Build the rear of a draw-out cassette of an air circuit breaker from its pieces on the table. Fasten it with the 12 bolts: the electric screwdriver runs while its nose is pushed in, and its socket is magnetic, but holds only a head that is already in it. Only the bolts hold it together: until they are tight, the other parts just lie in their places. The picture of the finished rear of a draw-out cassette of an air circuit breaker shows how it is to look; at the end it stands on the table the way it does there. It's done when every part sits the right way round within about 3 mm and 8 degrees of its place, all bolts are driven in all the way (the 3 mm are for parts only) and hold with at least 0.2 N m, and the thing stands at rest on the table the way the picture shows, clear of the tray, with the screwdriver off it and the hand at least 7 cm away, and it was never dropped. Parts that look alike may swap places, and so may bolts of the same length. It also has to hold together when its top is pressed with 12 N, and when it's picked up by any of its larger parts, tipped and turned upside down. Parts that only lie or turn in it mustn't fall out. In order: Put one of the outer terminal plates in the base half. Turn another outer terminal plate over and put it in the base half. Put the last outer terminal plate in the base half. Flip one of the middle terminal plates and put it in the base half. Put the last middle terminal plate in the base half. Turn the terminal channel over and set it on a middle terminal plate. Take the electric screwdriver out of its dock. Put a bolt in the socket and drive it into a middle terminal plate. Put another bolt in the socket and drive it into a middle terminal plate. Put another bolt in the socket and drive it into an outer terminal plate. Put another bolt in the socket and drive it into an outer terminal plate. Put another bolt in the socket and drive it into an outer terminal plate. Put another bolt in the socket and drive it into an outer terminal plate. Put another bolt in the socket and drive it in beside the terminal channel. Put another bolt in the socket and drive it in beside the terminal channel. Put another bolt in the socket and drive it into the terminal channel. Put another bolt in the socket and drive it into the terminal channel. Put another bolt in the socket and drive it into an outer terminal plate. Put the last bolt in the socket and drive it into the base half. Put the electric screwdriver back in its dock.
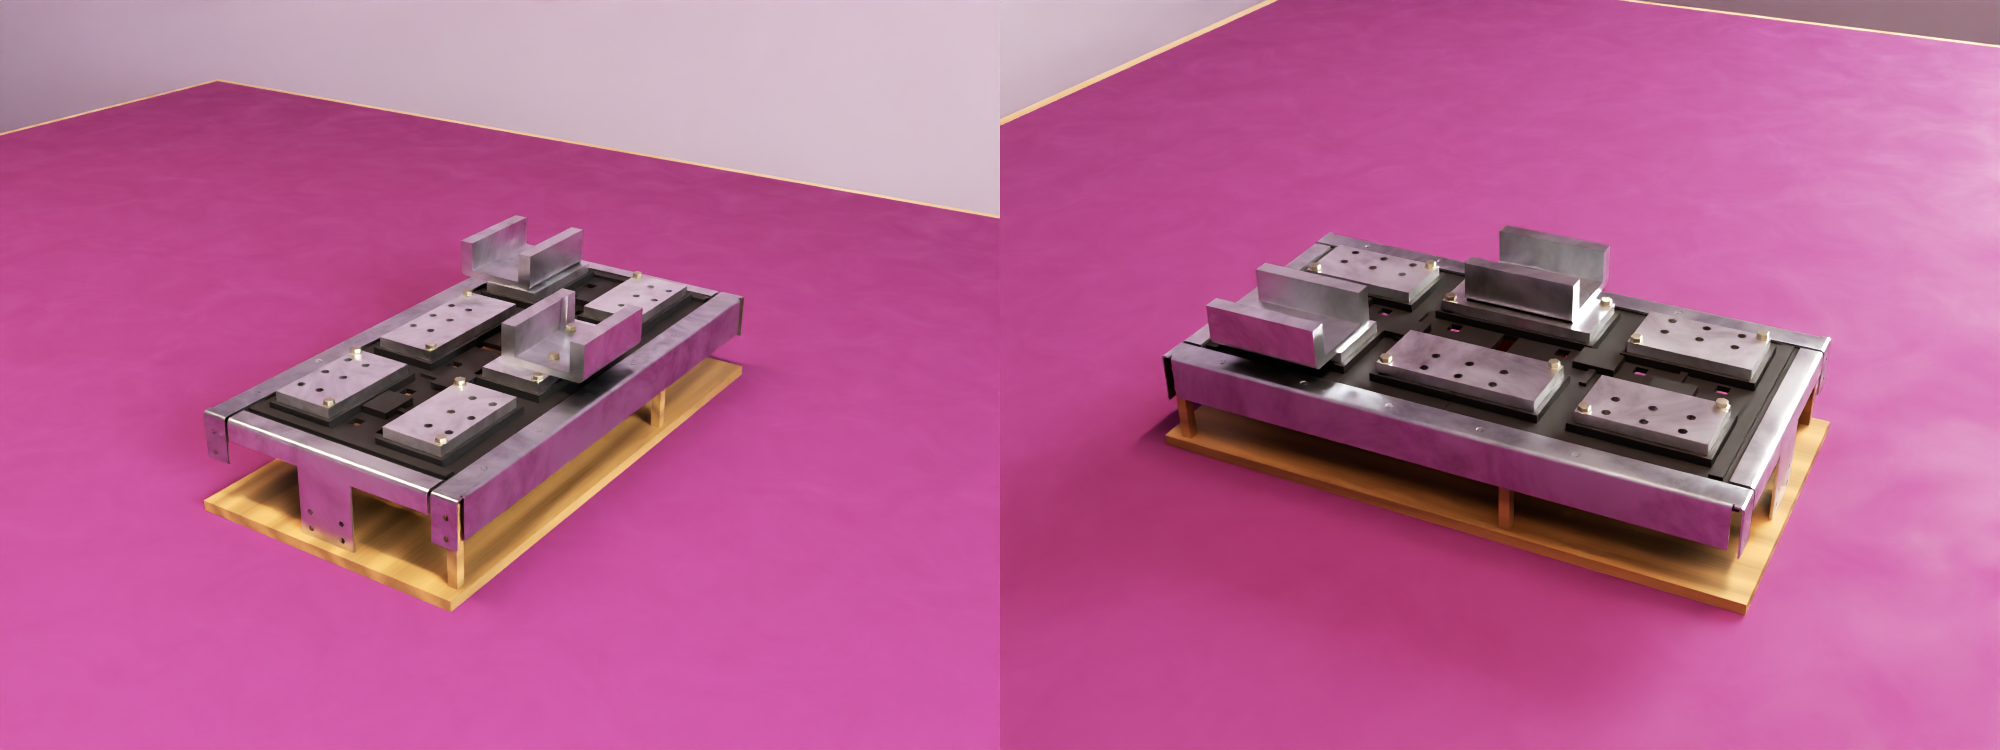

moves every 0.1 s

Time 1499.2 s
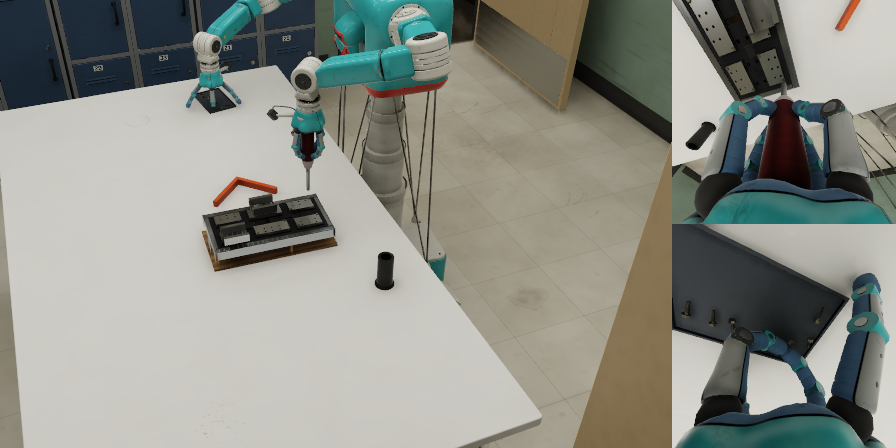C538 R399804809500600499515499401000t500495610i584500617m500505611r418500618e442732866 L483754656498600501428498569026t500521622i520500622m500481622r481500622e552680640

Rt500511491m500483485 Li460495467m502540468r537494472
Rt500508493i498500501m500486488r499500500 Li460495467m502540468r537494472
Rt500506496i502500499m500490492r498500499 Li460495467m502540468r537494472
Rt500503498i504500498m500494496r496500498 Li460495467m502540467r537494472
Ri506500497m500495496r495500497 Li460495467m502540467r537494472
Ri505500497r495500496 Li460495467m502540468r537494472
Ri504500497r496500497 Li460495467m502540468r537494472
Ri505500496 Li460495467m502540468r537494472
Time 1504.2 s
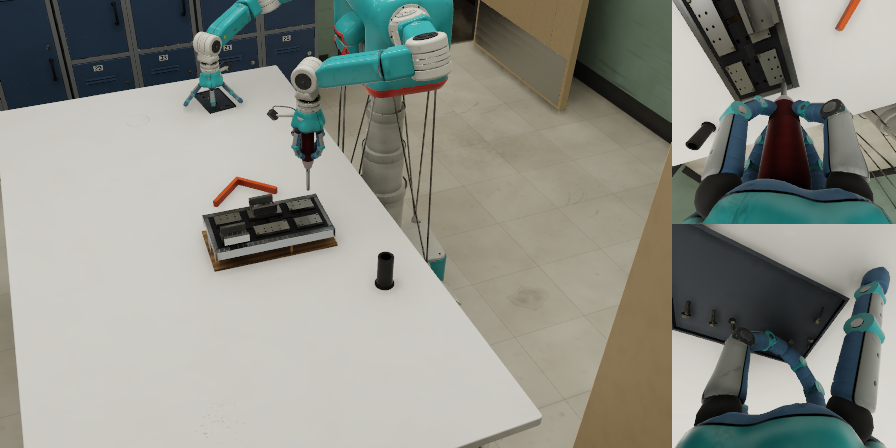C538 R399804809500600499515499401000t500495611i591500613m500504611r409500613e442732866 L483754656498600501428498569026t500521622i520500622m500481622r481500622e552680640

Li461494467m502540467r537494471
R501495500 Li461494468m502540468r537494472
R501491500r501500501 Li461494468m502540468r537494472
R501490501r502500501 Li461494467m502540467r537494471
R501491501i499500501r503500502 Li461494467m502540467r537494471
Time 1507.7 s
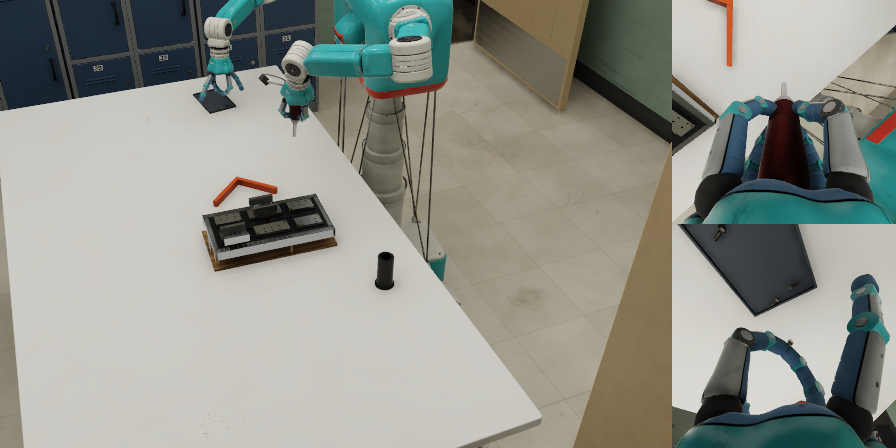C538 R409790800499598481577489437000t500495611i584500617m500504611r416500618e442727874 L473746696491589546447457573026t500521622i520500622m500481622r481500622e541683640

R510492493496483504500 L489498544515506506500i461494468m501540468r537494472
R509492493495483504500 L489498545515506507500i461494467m501540467r537494471e478511501
R509491493495482504500 L491498543514505507500i461494467m501540467r537494471
R509491493496482504500 L493500539512504506500i461494468m501540468r537494472
R510493493496483504500 L495503530508503504500i461494468m501539468r537494472
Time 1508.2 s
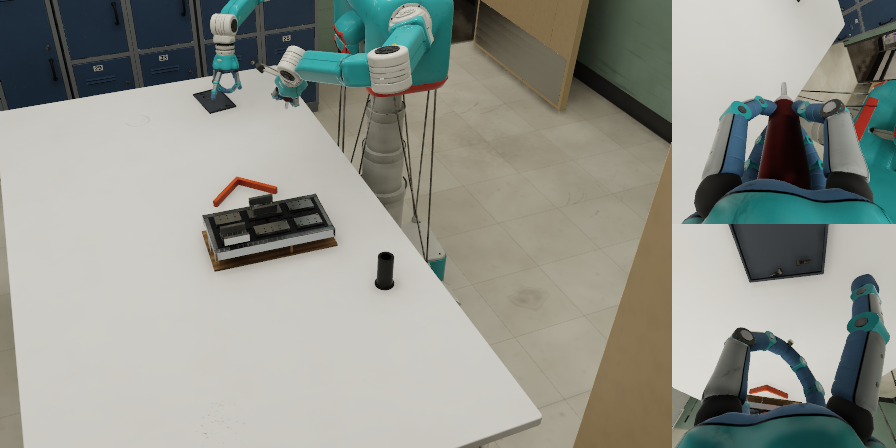C538 R413786796499596473594491466000t500495611i584500617m500504611r416500618e442726876 L467746720488572568460434563026t500521622i520500622m500481622r481500622e530690641

R509492493496483505500 L495503520505502503500i461494468m501540468r537494472
R509492494496483506500 L497503512503501502500i461494468m501540468r537494472
R510492494495483506500 L500502507i461494468m501540468r537494472
R510493493495483506500 L501500503i461494468m501540468r537494472
R509493493496483507500 Li461494468m501539468r537494472
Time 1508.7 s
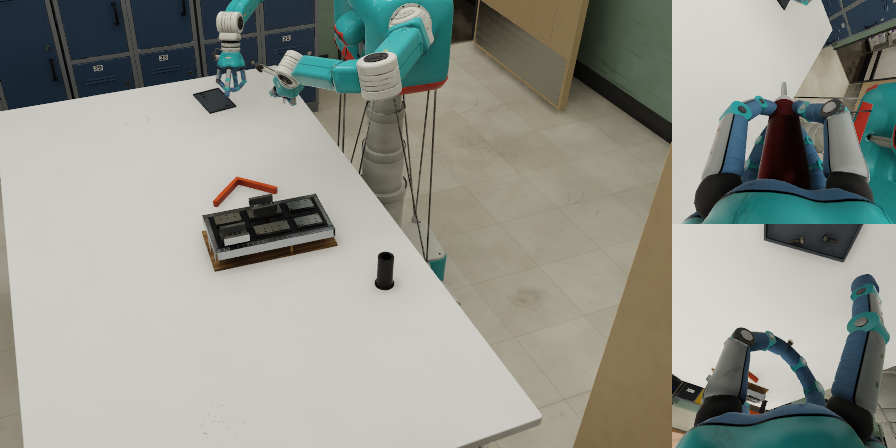C538 R418783792499594465600500499000t500495611i584500617m500504611r416500618e443725878 L466749727488568572463430561026t500521622i520500622m500481622r481500622e525694642

R509493493496483507500 Li461494468m501540468r537494472
R509493492496484506500 Li461494468m501540468r537494472
R510493492496484506500 Li461494468m501540468r537494472
R510494492495484507500 Li461494468m501540468r537494472
R510495493495484508500 Li461494468m501540468r537494472
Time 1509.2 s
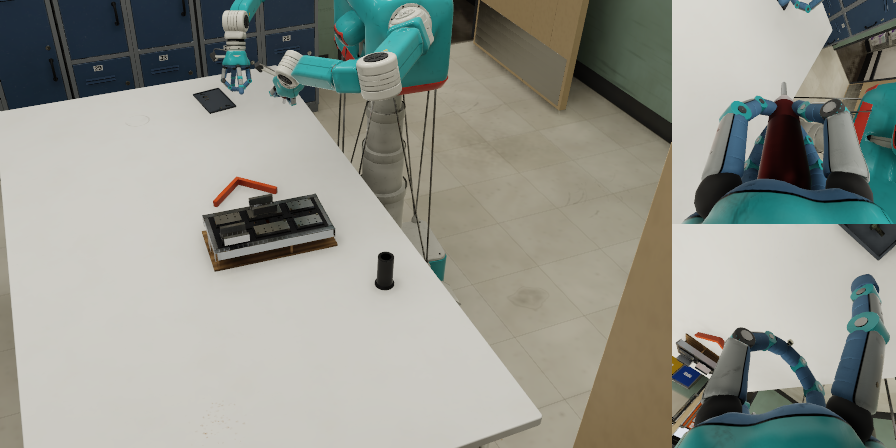C538 R423780787499591457595514529000t500495611i584500617m500504611r416500618e443725879 L466748727487568572463430561026t500521622i520500622m500481622r481500622e525694642

R509495493496484509500 Li461494468m501540468r537494472
R509495493496484509500 Li461494468m501540468r537494472
R509494492496484509500 Li461494468m501540468r537494472
R510494493496484508500 Li461494468m501540468r537494472
R510494493495484508500 Li461494468m501540468r537494472
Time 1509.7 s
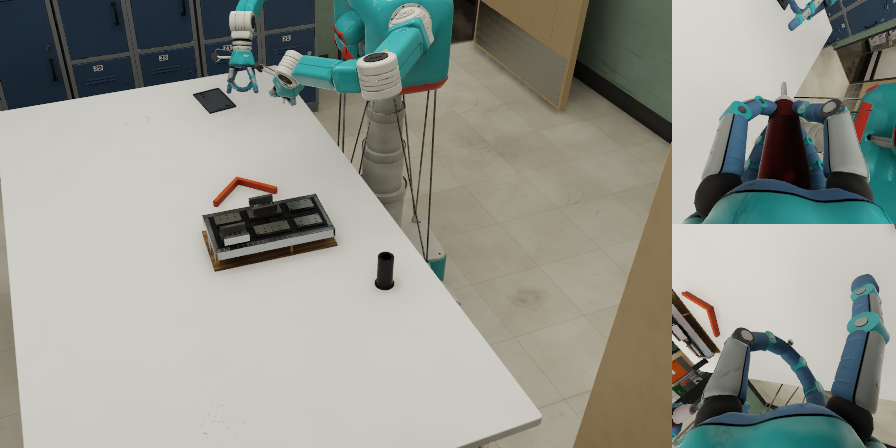C538 R427778783499587451578532554000t500495611i584500617m500504611r416500618e444725880 L466748727487568572463430561026t500521622i520500622m500481622r481500622e525694642

R509495493495484509500 Li461494468m501540468r537494472
R509495493496485510500 Li461494468m501540468r537494472
R509495493496485510500 Li461494468m501540468r537494472
R510496493495485510500 Li461494468m501540468r537494472
R509496494496486511500 Li461494468m501540468r537494472
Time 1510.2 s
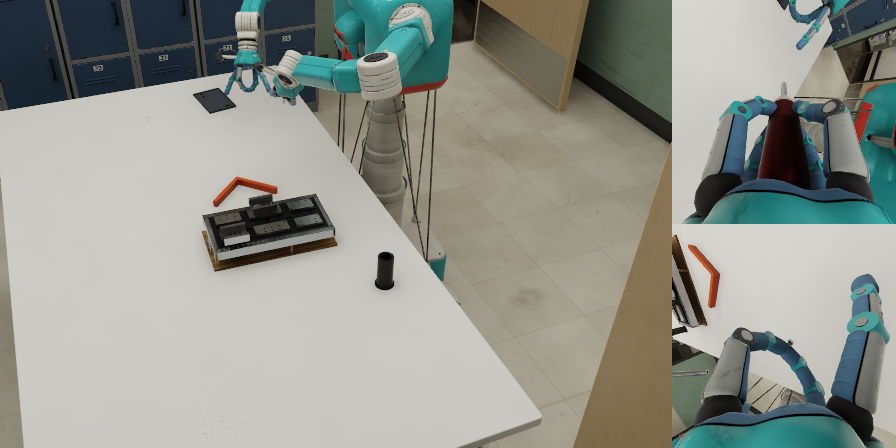C538 R432777778499582443552549570000t500495611i584500617m500504611r416500618e444726880 L466748727487568572463430561026t500521622i520500622m500481622r481500622e525694642

R508496493496486511500 Li461494468m501540468r537494472
R509496492496485510500 Li461494468m501540468r537494472
R510496492495486510500 Li461494468m501540468r537494472
R510496492495486511500 Li461494468m501540468r537494472
R510497493496486512500 Li461494468m501540468r537494472
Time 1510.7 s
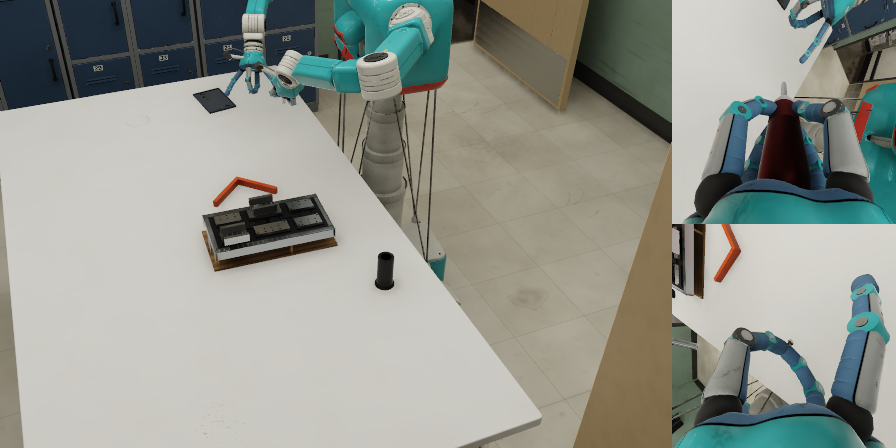C538 R437775774499577436520562575000t500495611i584500617m500504611r416500618e444727880 L466748727487568572463430561026t500521622i520500622m500481622r481500622e525694642

R510497493496486512500 Li461494468m501540468r537494472
R510497492496487512500 Li461494468m501540468r537494472
R510497492495487512500 Li461494468m501540468r537494472
R509498493496487512500 Li461494468m501540468r537494472
R509498493496487513500 Li461494468m501540468r537494472
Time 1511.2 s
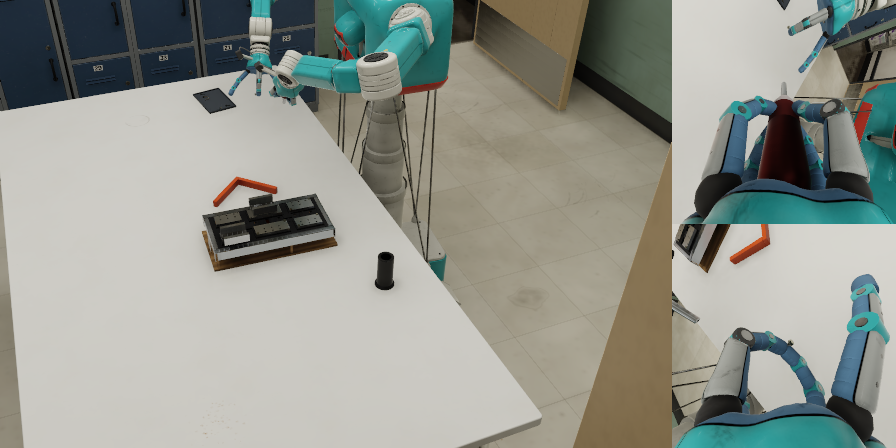C538 R441775769499572431486569571000t500495611i584500617m500504611r416500618e444728879 L466748727487568572463430561026t500521622i520500622m500481622r481500622e525694642

R509497493495487513500 Li461494468m501540468r537494472
R509498493496488513500e497500497 Li461494468m501540468r537494472
R509498493496488513500 Li461494468m501540468r537494471e500497501
R509497492496488513500 Li461494468m501540468r537494471
R510497493496488514500 Li461494468m501540468r537494472
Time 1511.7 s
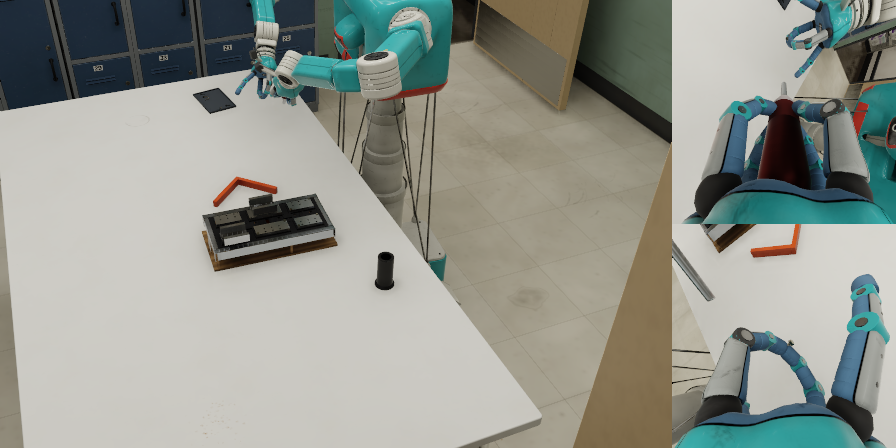C538 R446775765499566425453566559000t500495611i584500617m500504611r416500618e443729877 L466749727487568572463430560026t500521622i520500622m500481622r481500622e525693642

R510497492495489514500 Li461494468m501540468r537494472
R510499492495489514500 Li461494468m501540468r537494472
R510499493496489514500e501501495 Li461494468m501540468r537494471
R509498493496489514500 Li461494468m501540468r537494471
R509498493496489515500 Li461494468m501540468r537494472
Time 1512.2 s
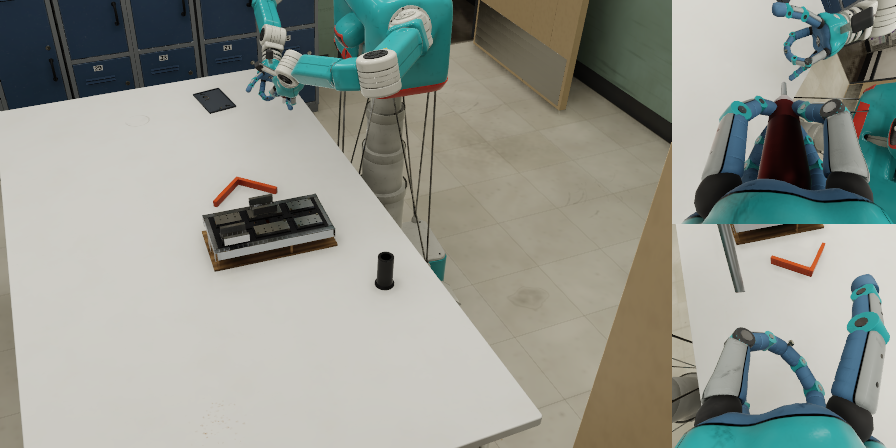C538 R451774760498559419426553541000t500495611i584500617m500504611r416500618e443730875 L466748727487568572463429561026t500521622i520500622m500481622r481500622e525692642

R509499493496490515500 Li461494468m501540468r537494472
R509498492496490515500 Li461494468m501540468r537494472
R509498492496490515500 Li461494468m501540468r537494471
R509498493495490515500e507515498 Li461494468m501540468r537494471
R509499493495491515500e511522500 Li461494468m501540468r537494471
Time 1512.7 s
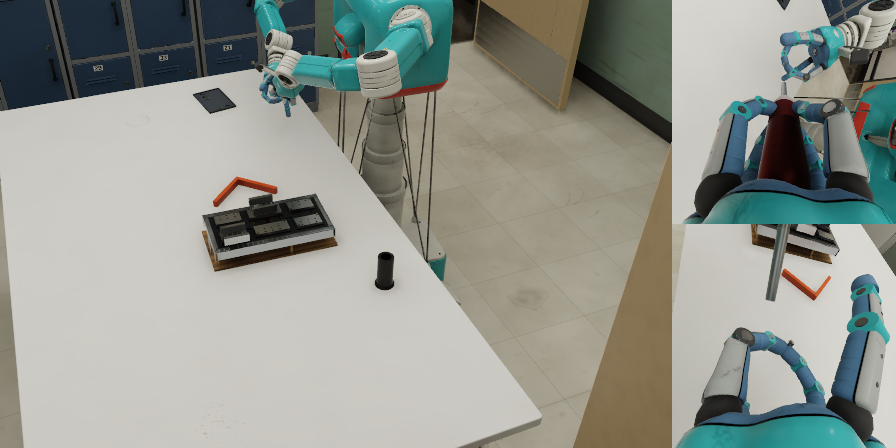C538 R455774756498552415407532521000t500495611i584500617m500504611r416500618e444735872 L466748727487568572463430561026t500521622i520500622m500481622r481500622e525692642

R509499494496492516500e512523499 Li461494468m501540468r537494472
R509499493496491516500e512521498 Li461494468m501540468r537494472
R508499493496492514500e511517498 Li461494468m501540468r537494471
R507498494496493512500e509514498 Li461494468m501540468r537494471
R506498496497495509500 Li461494468m501540468r537494471
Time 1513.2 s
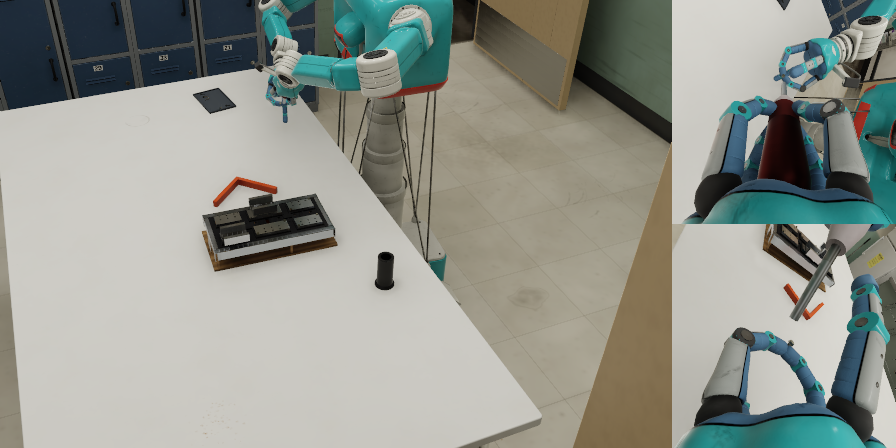C538 R460774752498545411400506505000t500495611i584500617m500504611r416500618e450745871 L466748727487568572463430561026t500521622i520500622m500481622r481500622e525692642

R505498497499497506500e504507498 Li461494468m501540468r537494472
R503498499500498503500 Li461494468m501540468r537494472
Li461494468m501540468r537494471
Li461494468m501540468r537494471
Li461494468m501540468r537494471
Li461494468m501540468r537494472
Li461494468m501540468r537494472
Li461494468m501540467r537494471
Li461494468m501540467r537494471
Li461494468m501539468r537494471
Li461494468m501539468r537494471
Li461494468m501540467r537494471
Li461494468m501540467r537494471
Li461494468m501540468r537494471
Li461494468m501539468r537494471
Li461494468m501539468r537494471
Li461494468m501540467r537494471
Li461494468m501540467r537494471
Li461494468m501540467r537494471
Li461494468m501539468r537494471
Li461494468m501539468r537494471
Li461494468m501540467r537494471
Li461494468m501540467r537494471
Li461494468m501540467r537494471
Li461494468m501539468r537494471
Li461494468m501539468r537494471
Li461494468m501540467r537494471
Li461494468m501540467r537494471
Li461494468m501540467r537494471
Li461494468m501539468r537494471
Li461494468m501539468r537494471
Li461494468m501540467r537494471
Li461494468m501540467r537493471
Li461494468m501540467r537493471
Li461494468m501539468r537493471
Li461494468m501539468r537493471
Li461494468m501540467r537493471
Li461494468m501540467r537493471
Li461494468m501540467r537493471
Li461494468m501539468r537493471
Li461494468m501539468r537493471
Li461494468m501540467r537493471
